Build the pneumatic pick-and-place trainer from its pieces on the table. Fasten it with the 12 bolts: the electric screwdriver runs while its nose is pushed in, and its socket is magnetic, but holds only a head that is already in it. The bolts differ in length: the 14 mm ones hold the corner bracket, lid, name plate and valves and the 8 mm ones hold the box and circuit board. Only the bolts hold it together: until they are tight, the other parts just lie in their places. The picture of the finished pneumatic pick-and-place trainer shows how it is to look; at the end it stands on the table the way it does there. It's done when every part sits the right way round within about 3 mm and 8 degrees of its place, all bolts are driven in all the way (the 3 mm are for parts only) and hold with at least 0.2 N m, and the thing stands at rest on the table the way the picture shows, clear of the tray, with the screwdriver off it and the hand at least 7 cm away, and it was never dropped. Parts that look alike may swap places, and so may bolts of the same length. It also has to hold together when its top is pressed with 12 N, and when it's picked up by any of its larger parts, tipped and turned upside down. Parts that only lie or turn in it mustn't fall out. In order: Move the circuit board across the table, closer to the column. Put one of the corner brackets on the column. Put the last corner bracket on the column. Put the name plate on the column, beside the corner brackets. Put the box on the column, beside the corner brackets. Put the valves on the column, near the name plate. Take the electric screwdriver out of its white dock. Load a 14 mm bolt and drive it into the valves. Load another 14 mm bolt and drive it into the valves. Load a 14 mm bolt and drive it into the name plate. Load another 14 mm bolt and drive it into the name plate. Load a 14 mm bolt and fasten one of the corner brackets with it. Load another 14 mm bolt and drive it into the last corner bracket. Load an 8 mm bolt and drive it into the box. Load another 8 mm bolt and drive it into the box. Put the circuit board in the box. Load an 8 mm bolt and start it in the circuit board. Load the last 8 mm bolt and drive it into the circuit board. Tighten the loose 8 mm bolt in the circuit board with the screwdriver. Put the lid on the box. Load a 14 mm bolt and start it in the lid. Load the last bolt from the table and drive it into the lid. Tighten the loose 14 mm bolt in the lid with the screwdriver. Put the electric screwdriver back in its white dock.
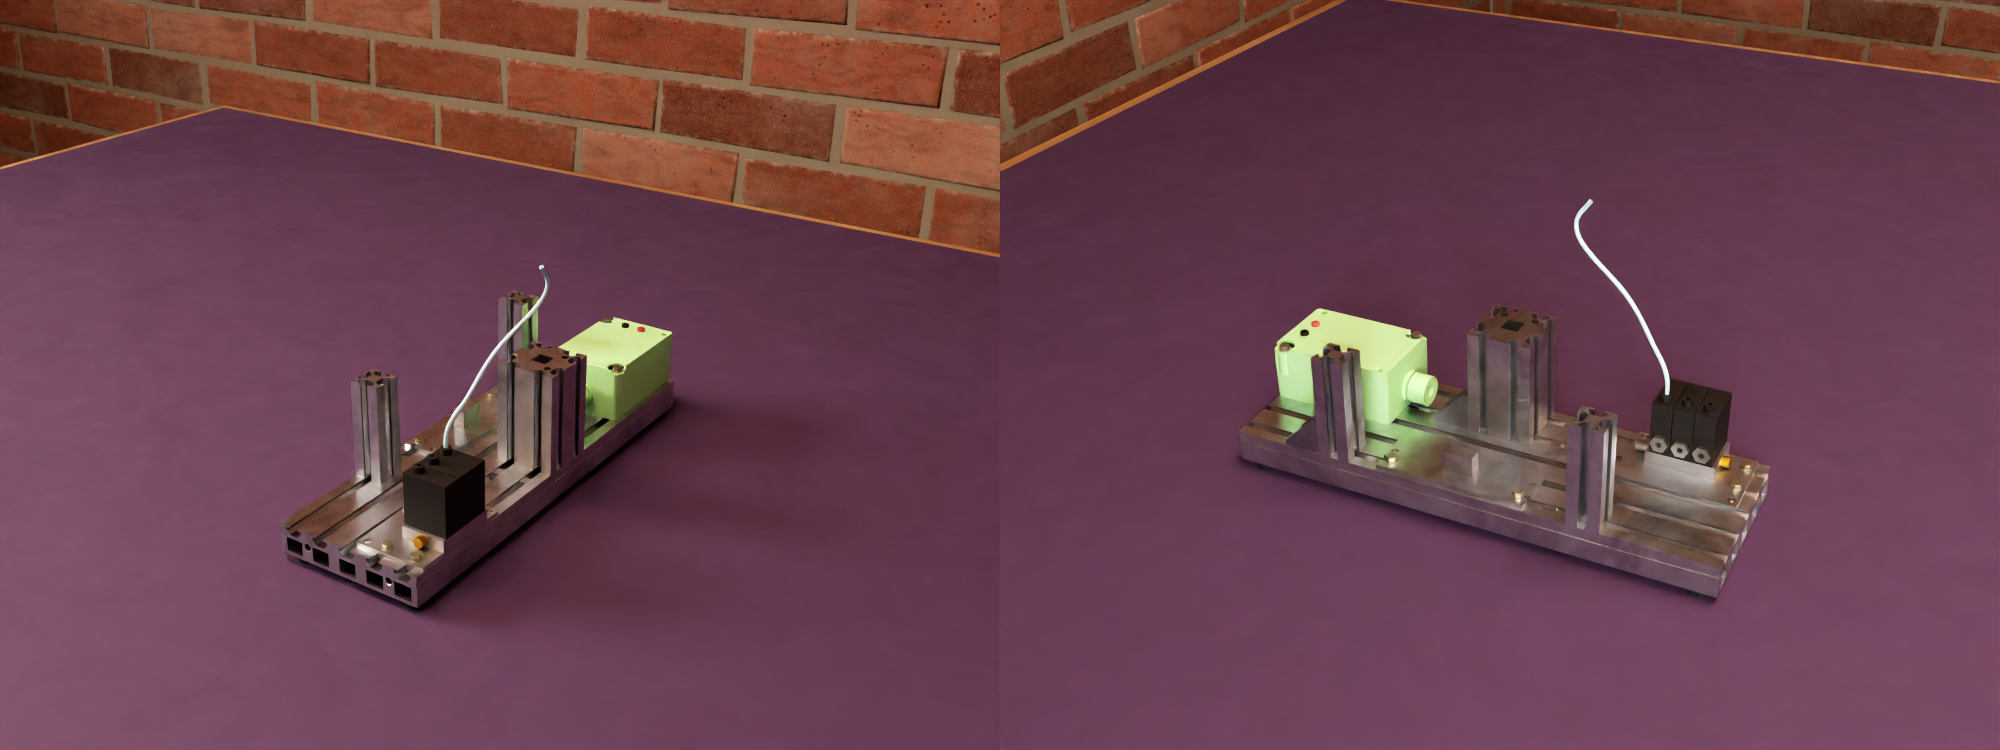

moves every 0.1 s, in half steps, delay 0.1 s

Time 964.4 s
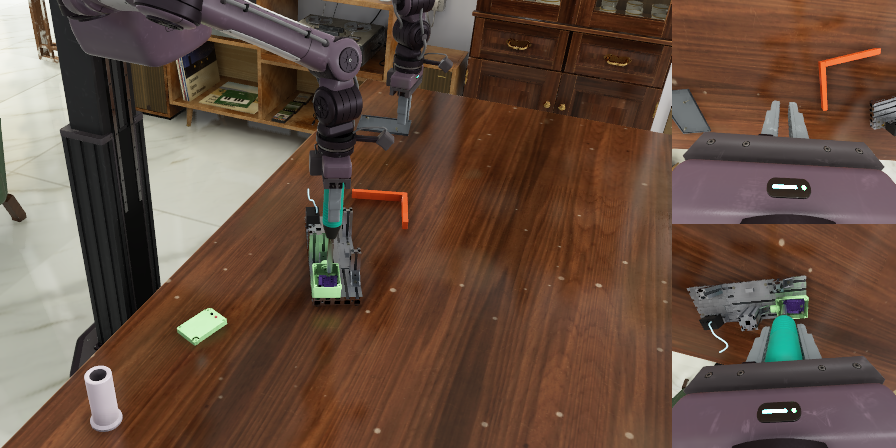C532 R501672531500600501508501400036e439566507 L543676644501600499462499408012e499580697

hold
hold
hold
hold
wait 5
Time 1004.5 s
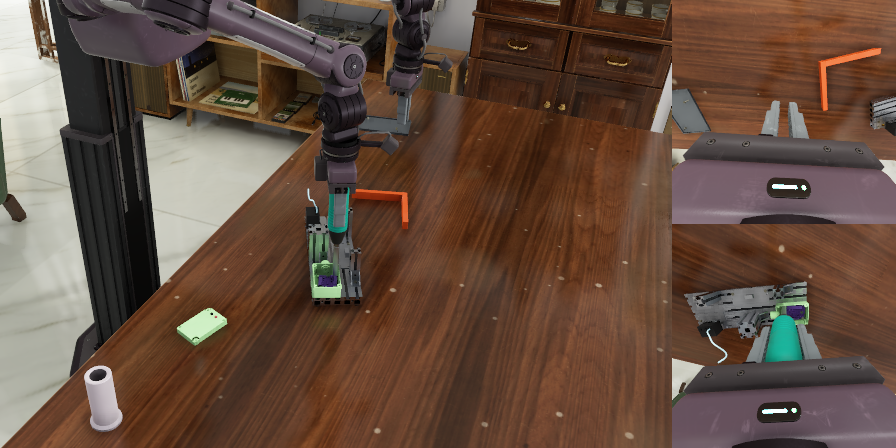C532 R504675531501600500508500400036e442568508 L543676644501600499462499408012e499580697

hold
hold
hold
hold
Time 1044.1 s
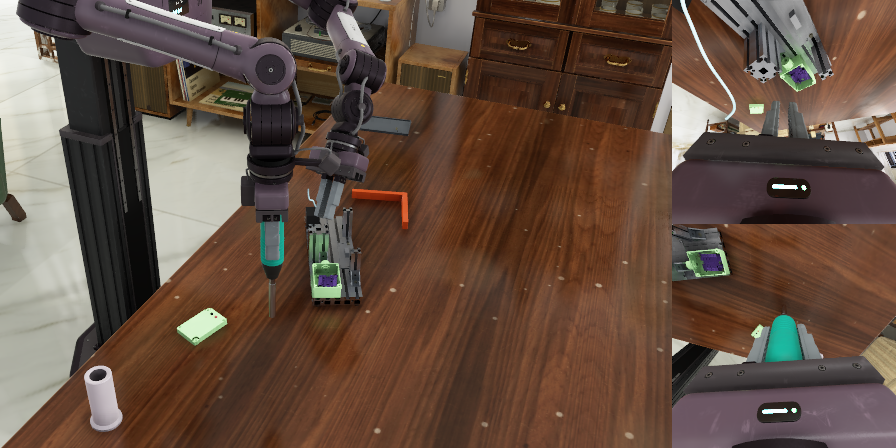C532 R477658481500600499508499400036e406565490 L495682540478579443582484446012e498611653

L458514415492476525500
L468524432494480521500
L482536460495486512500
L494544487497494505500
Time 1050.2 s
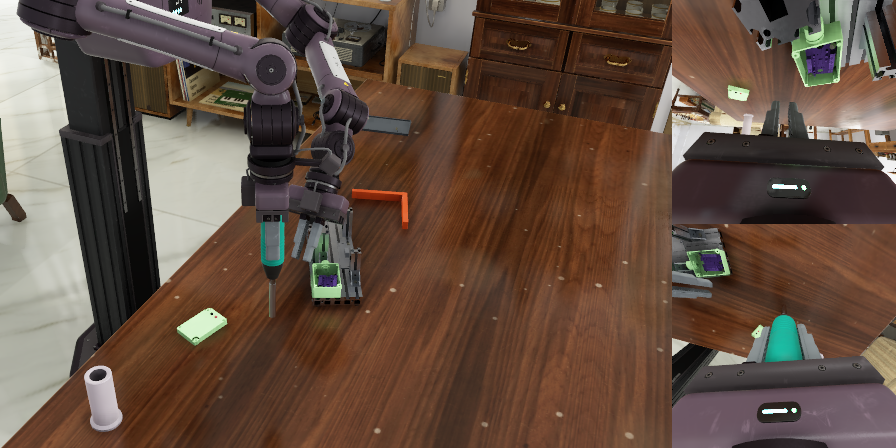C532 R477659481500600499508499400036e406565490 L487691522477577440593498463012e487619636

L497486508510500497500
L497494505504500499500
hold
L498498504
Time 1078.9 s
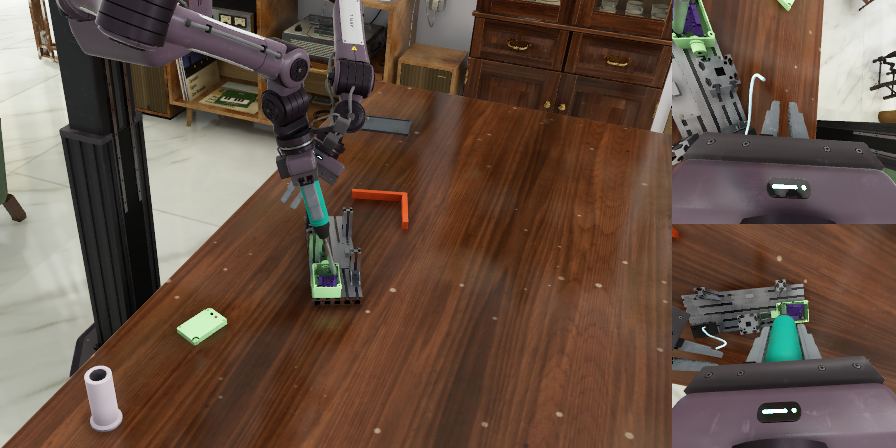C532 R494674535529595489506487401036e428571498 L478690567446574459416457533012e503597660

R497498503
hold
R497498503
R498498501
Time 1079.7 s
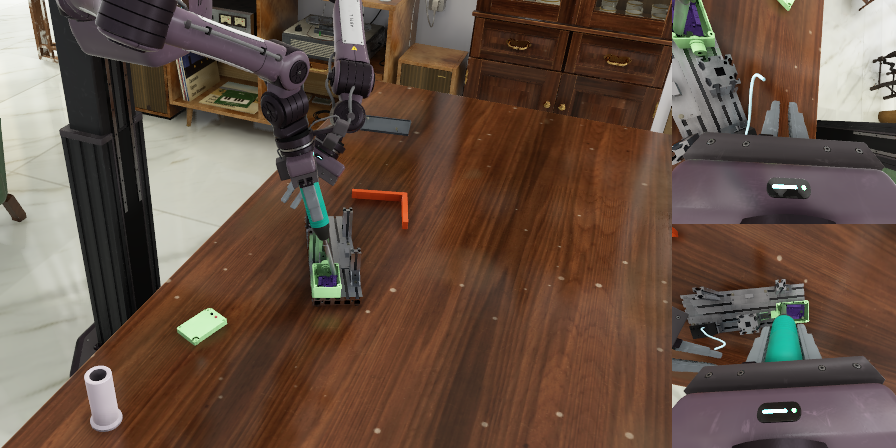C532 R494675535529595489506487401036e428571498 L478690567446574459416457533012e503597660

hold
hold
hold
R498496501498500501500
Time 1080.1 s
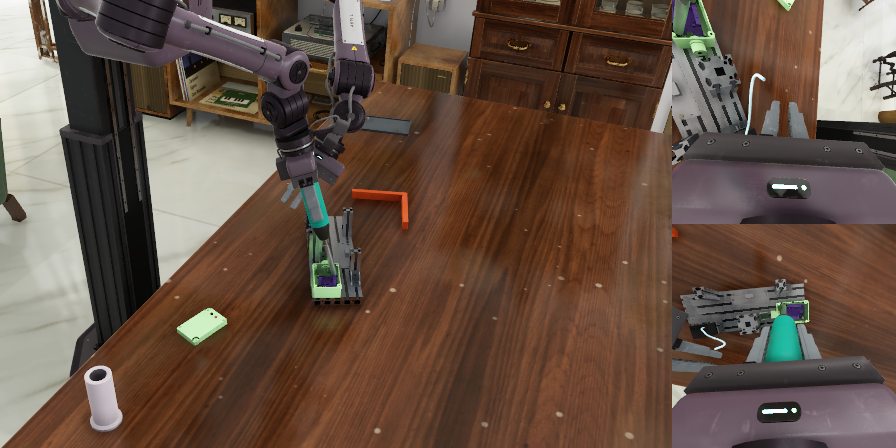C532 R494675535529595489506487401036e428571497 L478690567446574459416457533012e503597660

hold
hold
hold
hold
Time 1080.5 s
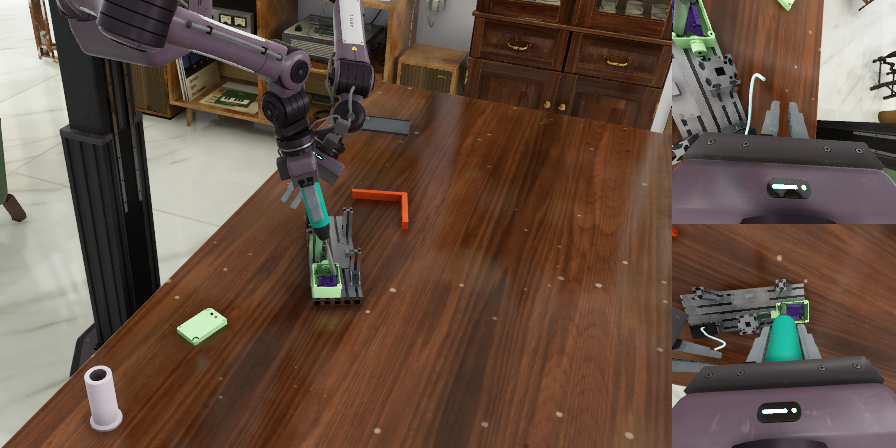C532 R495675535528595489506487401036e429571498 L478690567446574459416457533012e503597660

hold
hold
hold
hold
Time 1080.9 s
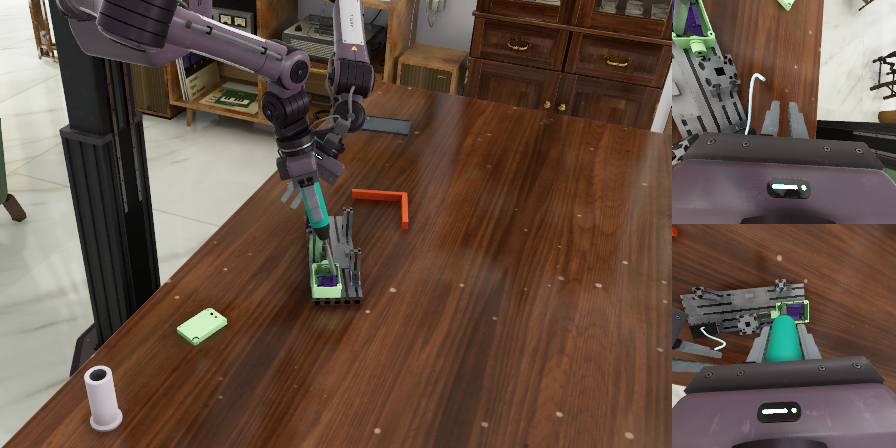C532 R495675535529595489506487401036e429571498 L478690567446574459416457533012e503597660

hold
hold
hold
hold
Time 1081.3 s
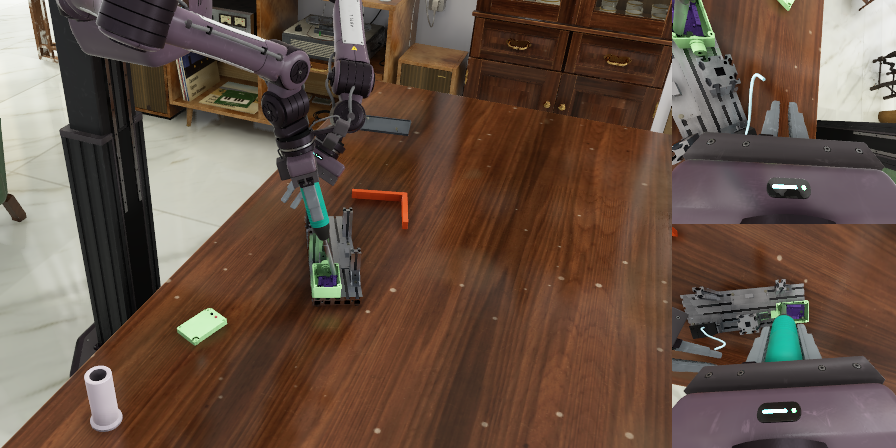C532 R495675535529595489506487401036e429571498 L478690567446574459416457533012e503597660

hold
hold
hold
hold
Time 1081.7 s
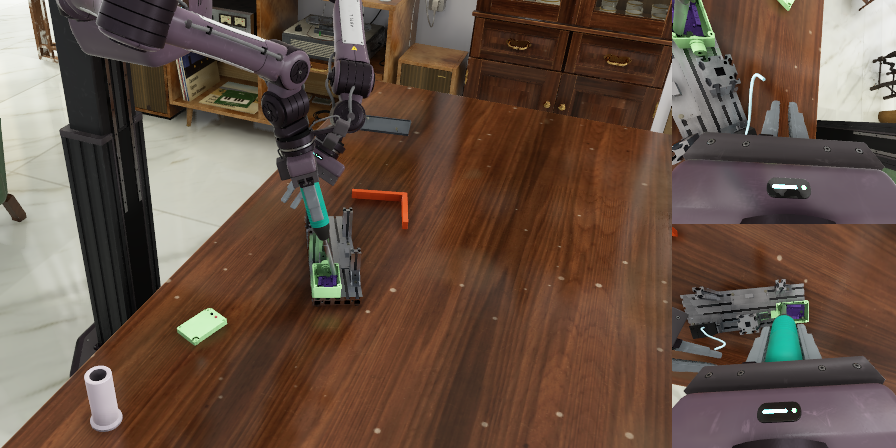C532 R495675535529595489506487401036e429571498 L478690567446574459416457533012e503597660

hold
hold
hold
hold
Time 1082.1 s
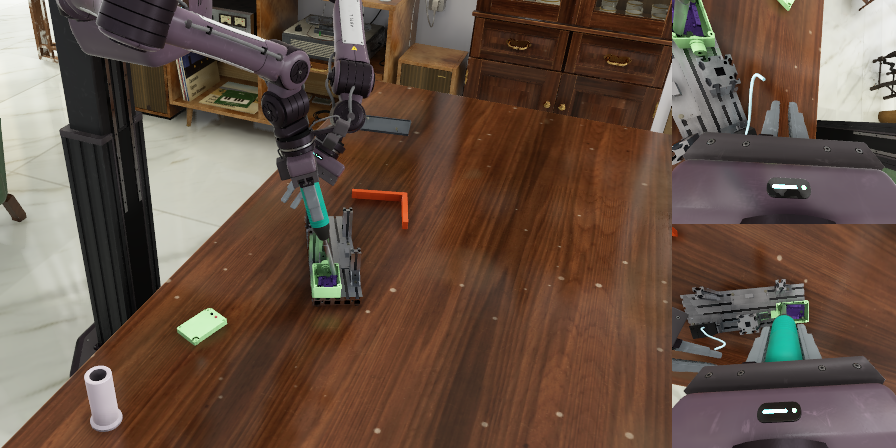C532 R495675535529595489506487401036e429571498 L478690567446574459416457533012e503597660

hold
hold
hold
hold
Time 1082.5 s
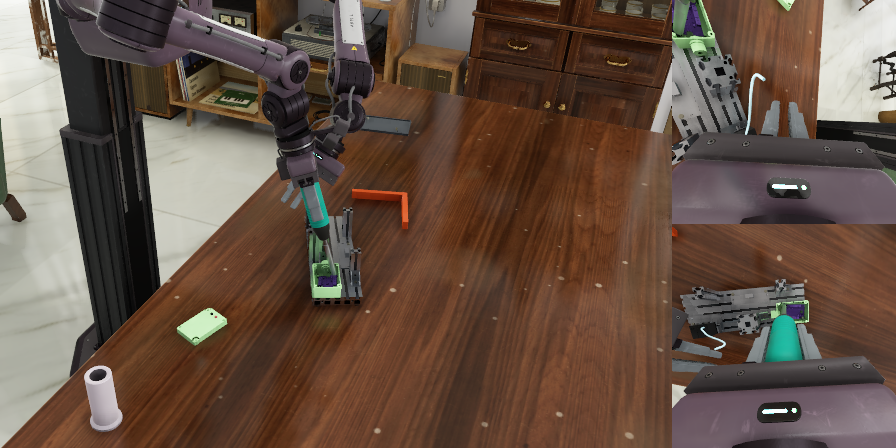C532 R495675535529595489506487401036e429571498 L478690567446574459416457533012e503597660

hold
hold
hold
hold
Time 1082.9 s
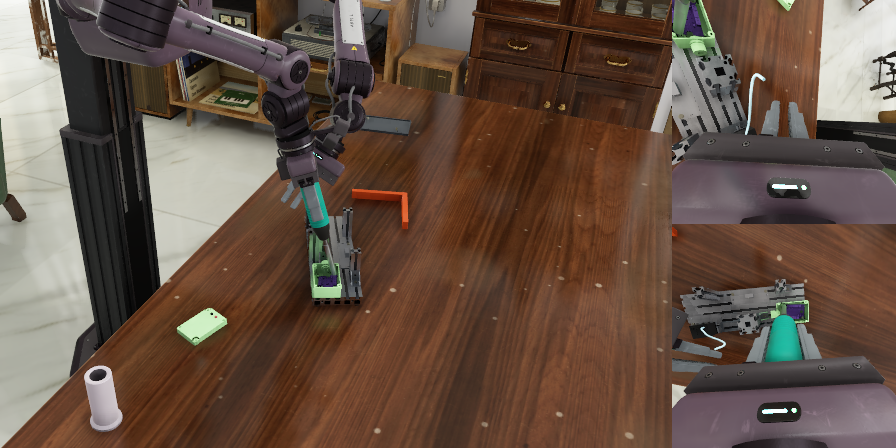C532 R495675535529595489506487401036e429571498 L478690567446574459416457533012e503597660

hold
hold
hold
hold
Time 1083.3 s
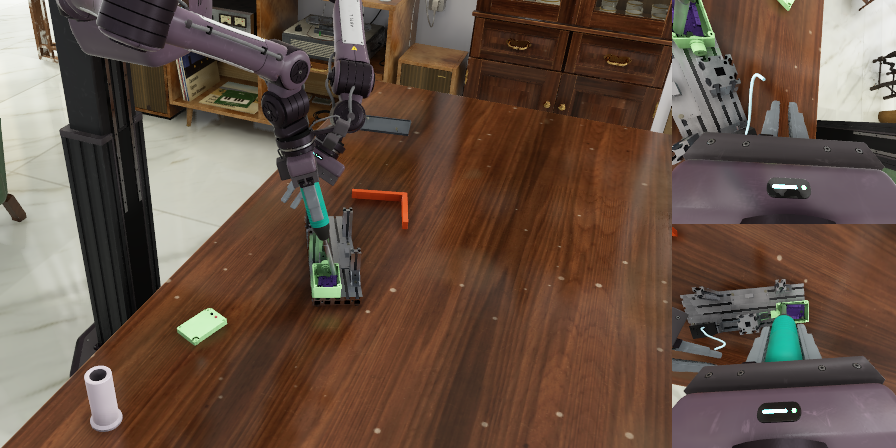C532 R494675535528595489506487401036e429571498 L478690567446574459416457533012e503597660

hold
hold
hold
hold
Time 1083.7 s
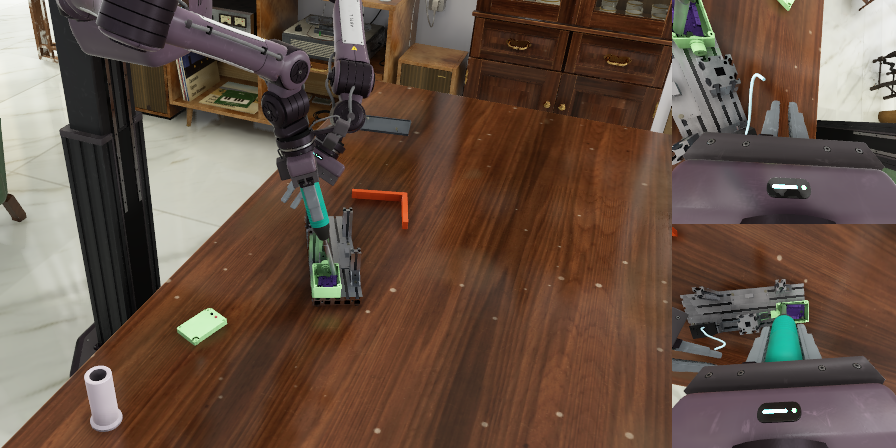C532 R494675535528595489506487401036e429571498 L478690567446574459416457533012e503597660

hold
hold
hold
hold
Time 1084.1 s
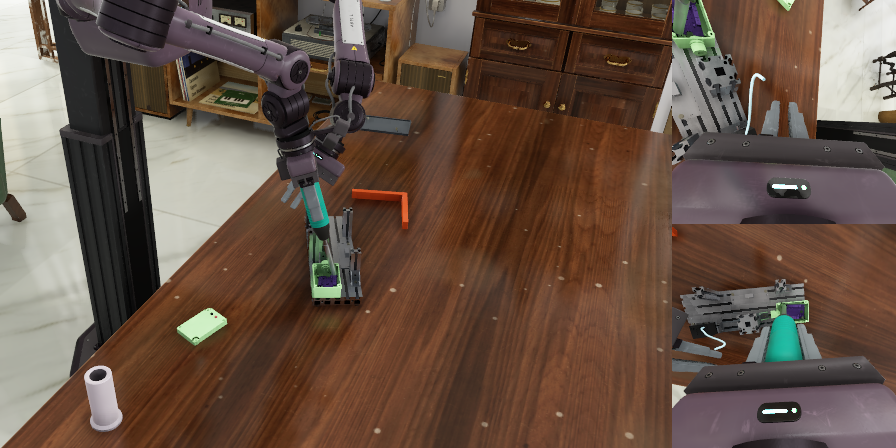C532 R494675535528595489506487401036e429571498 L478690567446574459416457533012e503597660

R498498501
hold
hold
R498498501
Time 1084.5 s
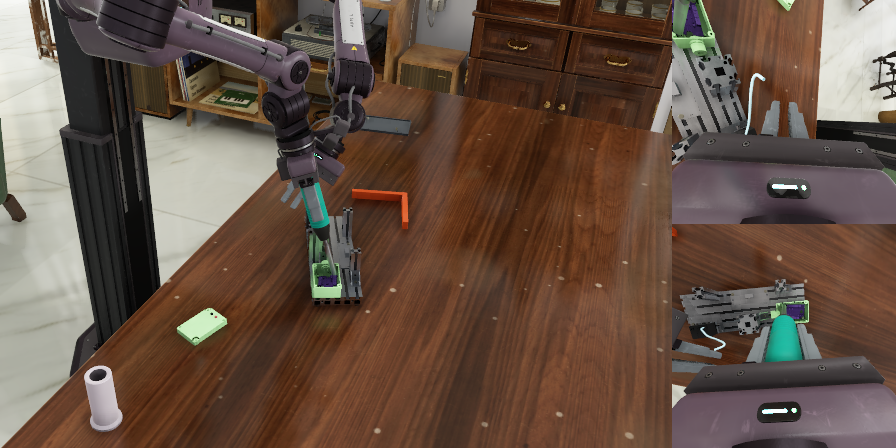C532 R495675535528595489506487401036e429571498 L478690567446574459416457533012e503597660

hold
hold
R497498503
hold
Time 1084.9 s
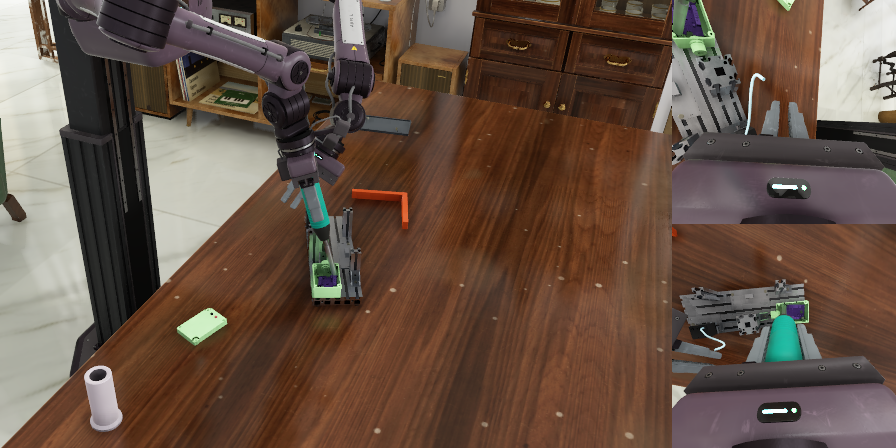C532 R495676535529595489506487401036e429571498 L478690567446574459416457533012e503597660

hold
hold
hold
hold
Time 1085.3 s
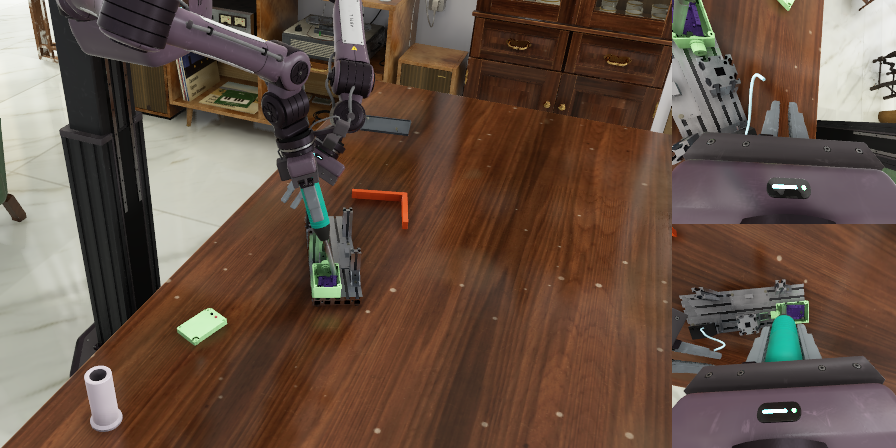C532 R495676535529595489506486401036e429571498 L478690567446574459416457533012e503597660

hold
hold
hold
hold
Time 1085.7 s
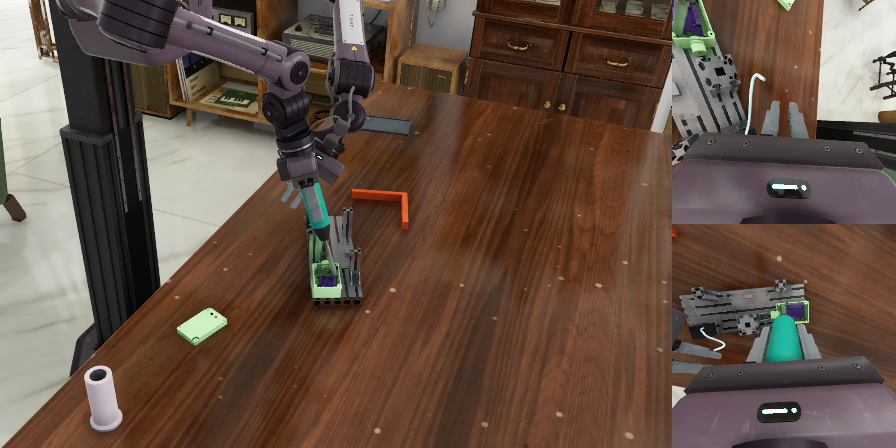C532 R495676535529595489506486401036e429571498 L478690567446574459416457533012e503597660

hold
hold
hold
hold
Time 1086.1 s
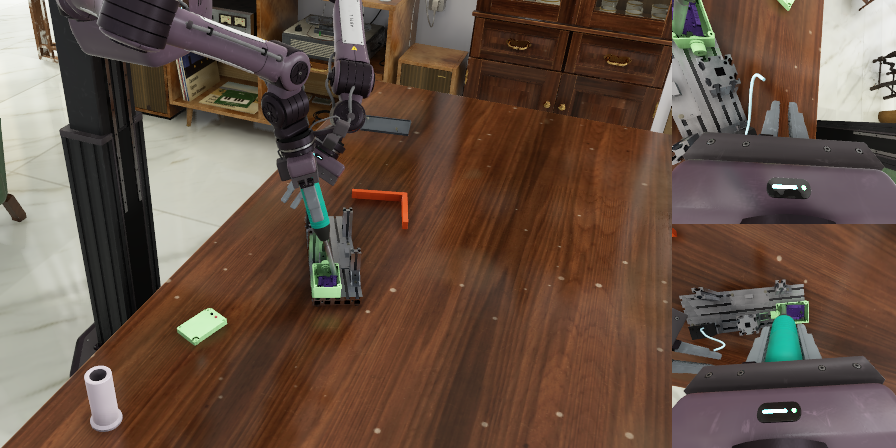C532 R495676535529595489506486401036e429571498 L478690567446574459416457533012e503597660

hold
hold
hold
hold
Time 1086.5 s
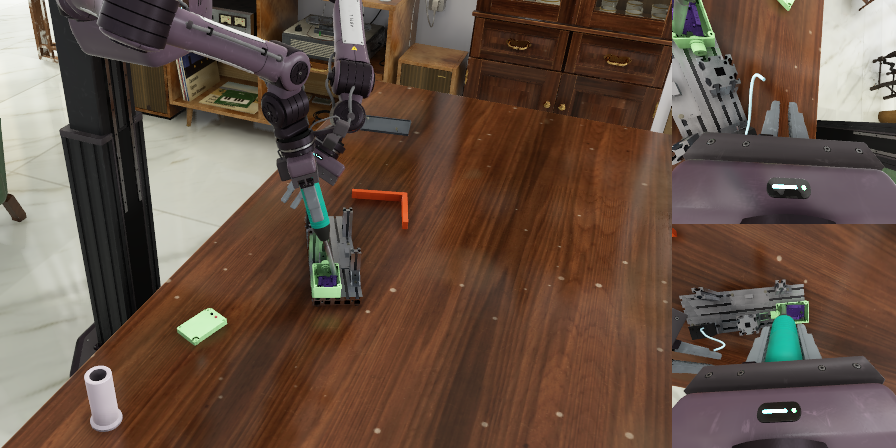C532 R495676535529595489506486401036e429571498 L478690567446574459416457533012e503597660

hold
hold
hold
hold
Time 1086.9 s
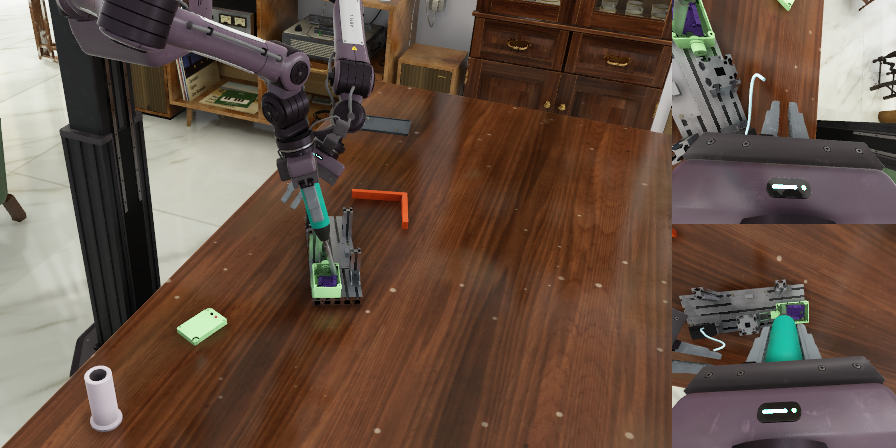C532 R495676535529595489506486401036e429571498 L478690567446574459416457533012e503597660

hold
hold
hold
hold
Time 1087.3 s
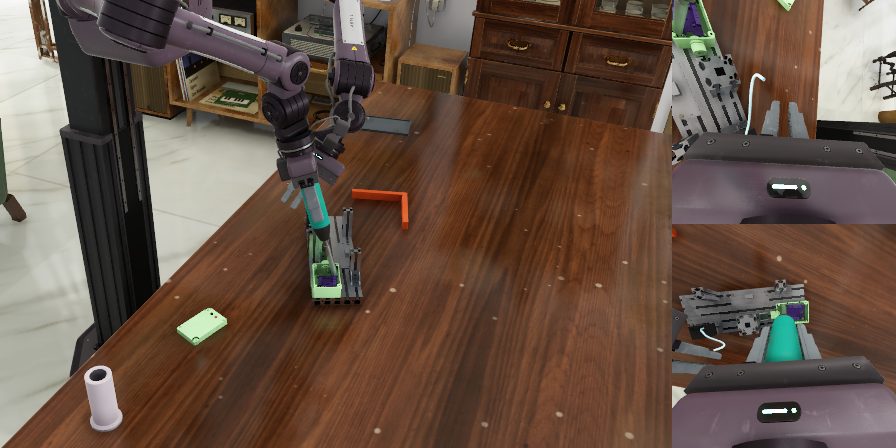C532 R495676535529595489506486401036e429571498 L478690567446574459416457533012e503597660

hold
hold
hold
hold
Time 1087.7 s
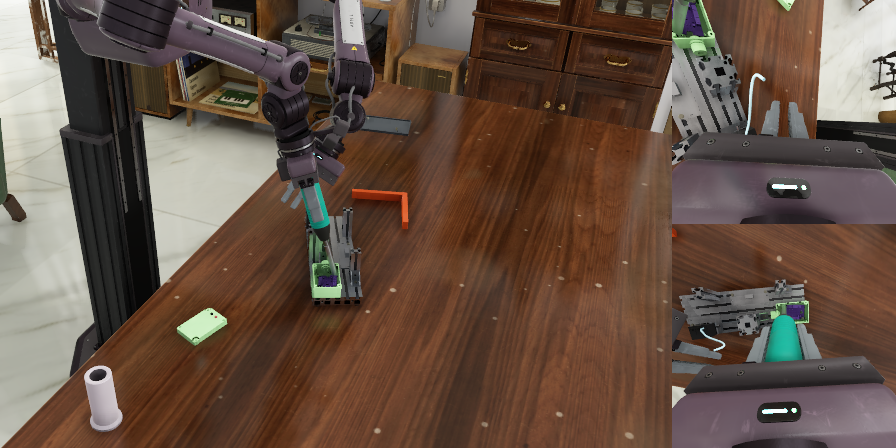C532 R495676535529595489506486401036e429571498 L478690567446574459416457533012e503597660

hold
hold
hold
hold
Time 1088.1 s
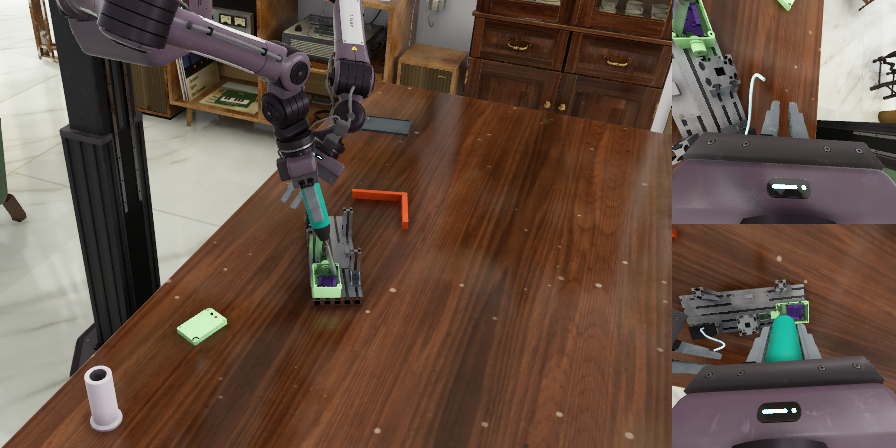C532 R495676535529595489506486401036e429571498 L478690567446574459416457533012e503597660

hold
hold
hold
hold
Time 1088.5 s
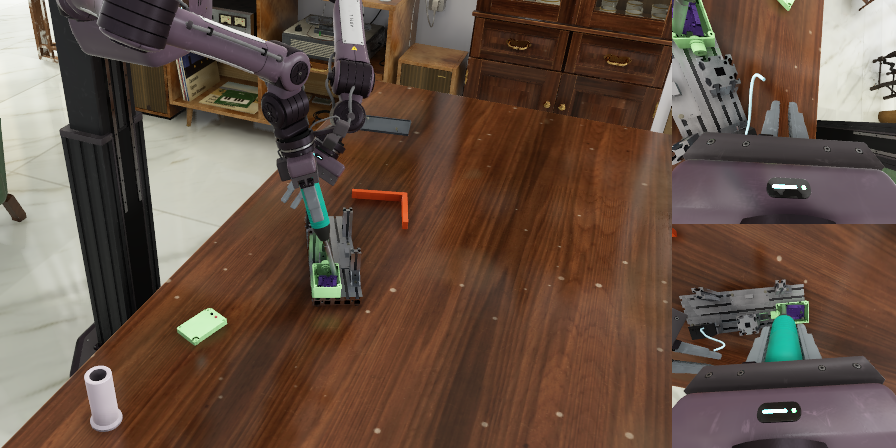C532 R495676535529595489506486401036e429571498 L478690567446574459416457533012e503597660

hold
hold
hold
hold
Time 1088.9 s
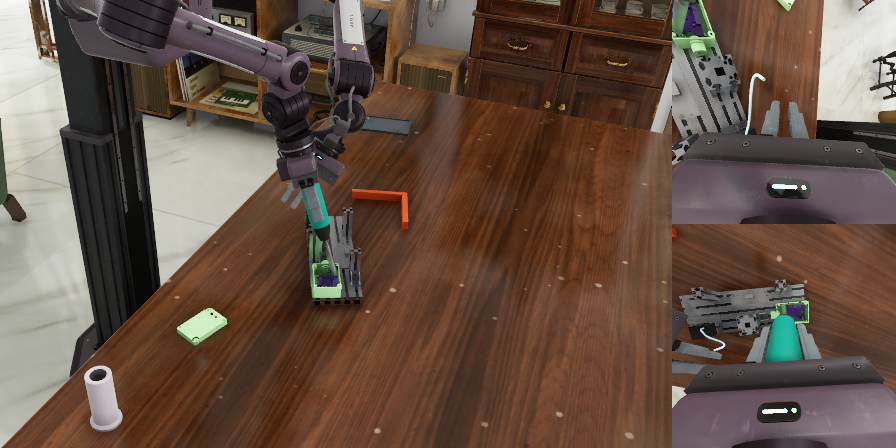C532 R495676535529595489506486401036e429571498 L478690567446574459416457533012e503597660

hold
hold
hold
hold
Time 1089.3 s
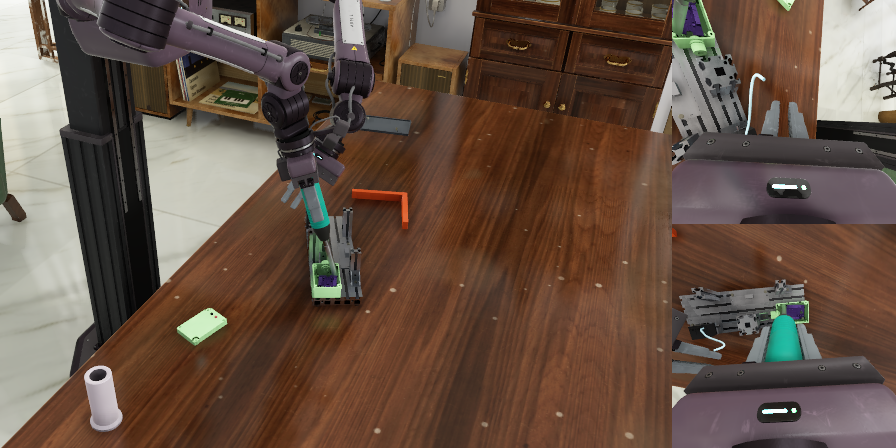C532 R495676535529595489506486401036e429571498 L478690567446574459416457533012e503597660

hold
hold
hold
hold
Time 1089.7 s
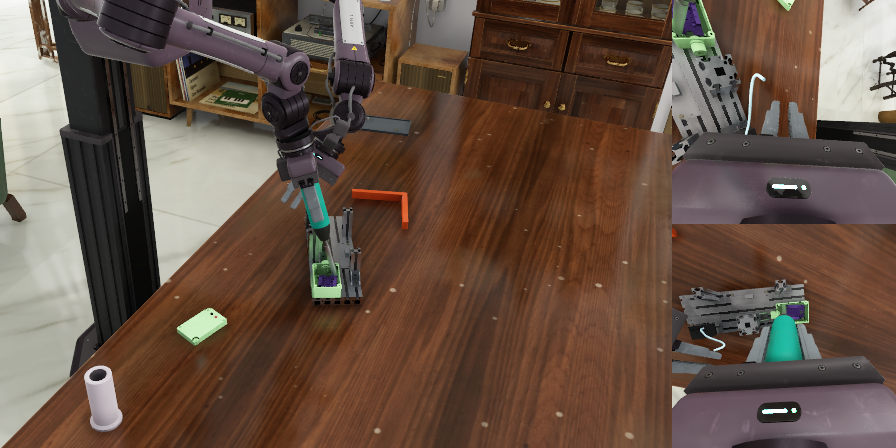C532 R495676535529595489506486401036e429571498 L478690567446574459416457533012e503597660

hold
hold
hold
hold
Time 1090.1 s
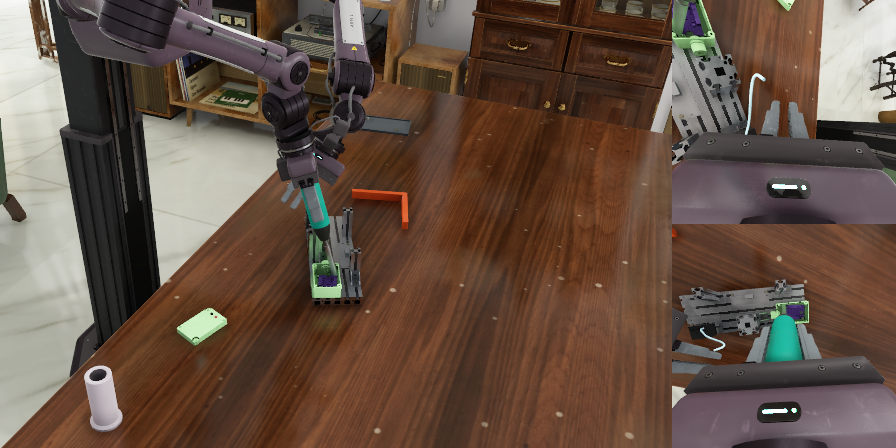C532 R495676535529595489506486401036e429571498 L478690567446574459416457533012e503597660

hold
hold
hold
hold
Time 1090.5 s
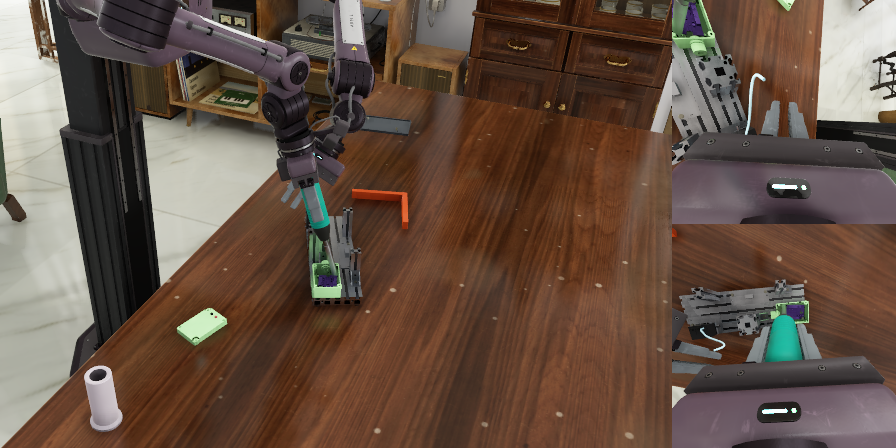C532 R495676535529595489506486401036e429571498 L478690567446574459416457533012e503597660

hold
hold
hold
hold
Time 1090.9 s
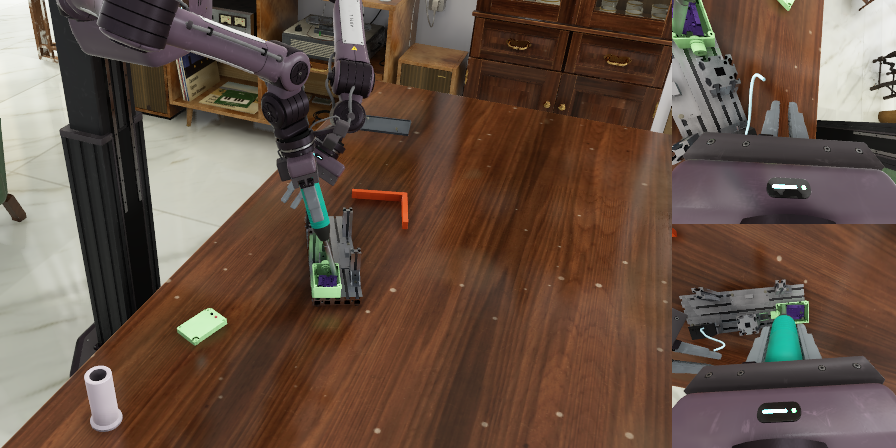C532 R495676535529595489506486401036e429571498 L478690567446574459416457533012e503597660

hold
hold
hold
hold
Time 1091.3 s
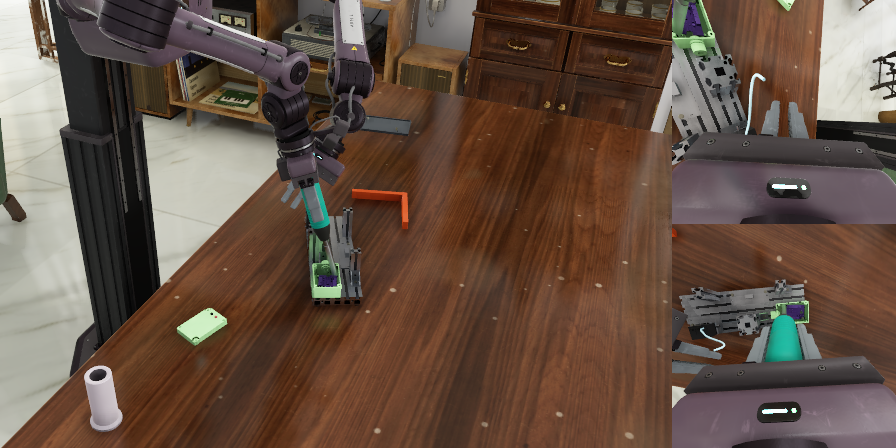C532 R495676535529595489506486401036e429571498 L478690567446574459416457533012e503597660

hold
R497498503
hold
R498498501
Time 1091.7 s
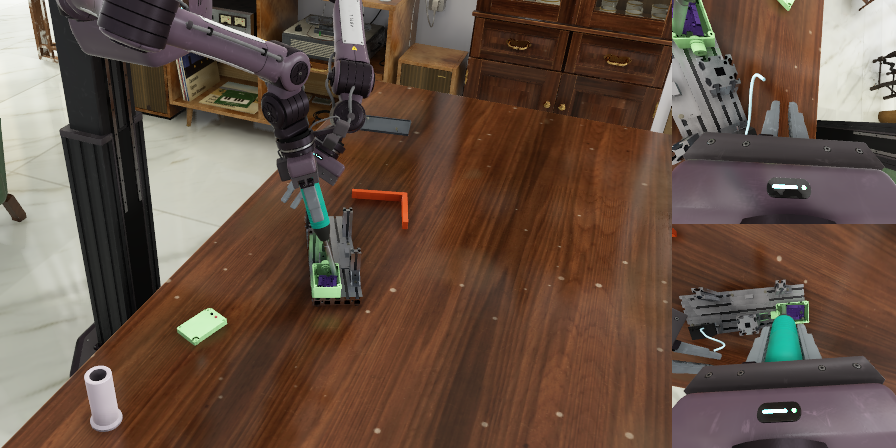C532 R495676535529595488506486401036e429571498 L478690567446574459416457533012e503597660

hold
hold
hold
hold
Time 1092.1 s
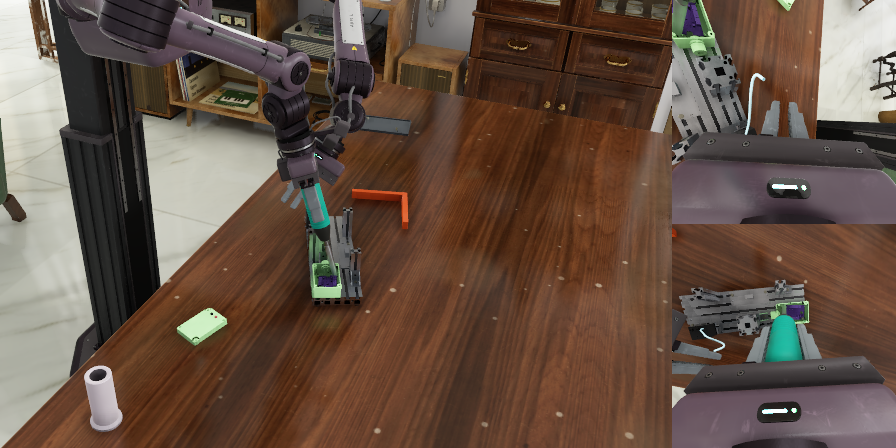C532 R495676535529595489506486401036e429571498 L478690567446574459416457533012e503597660

hold
hold
hold
hold
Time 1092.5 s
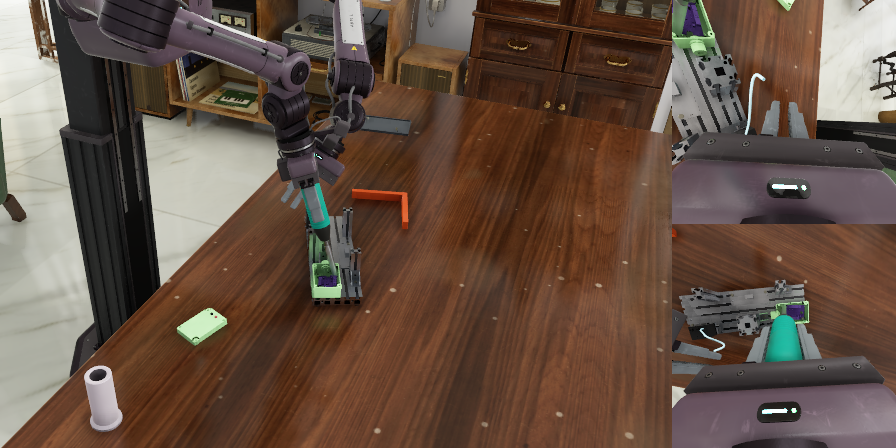C532 R495676535529595489506486401036e429571498 L478690567446574459416457533012e503597660

hold
hold
hold
hold
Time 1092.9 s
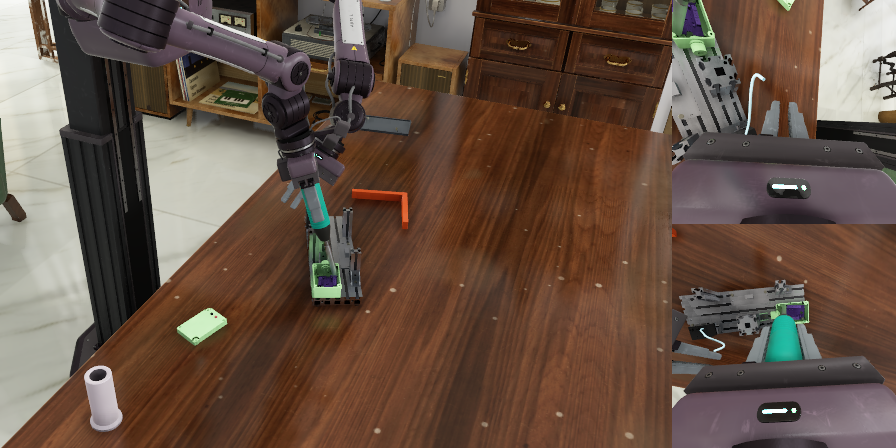C532 R495676535529595489506486401036e429571498 L478690567446574459416457533012e503597660

hold
hold
hold
hold
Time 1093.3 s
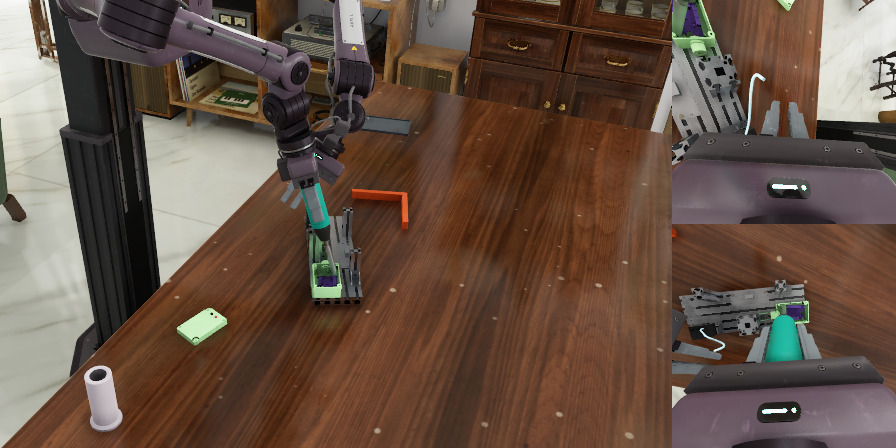C532 R495676535529595489506486401036e429571498 L478690567446574459416457533012e503597660

hold
R497496503
hold
R497494503
